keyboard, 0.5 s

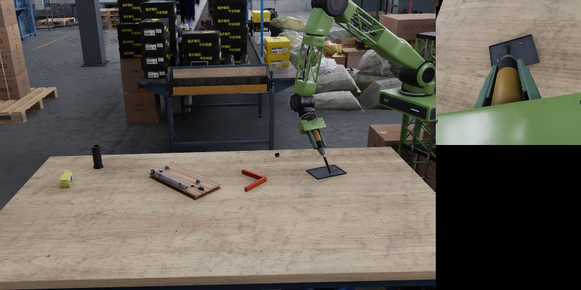R 436 753 1842, 24 69 -68, -94 0 -33, 34. Base. Camera 845, -1 37 93, 100 3 0

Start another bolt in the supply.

> d2 s4 e1 x10
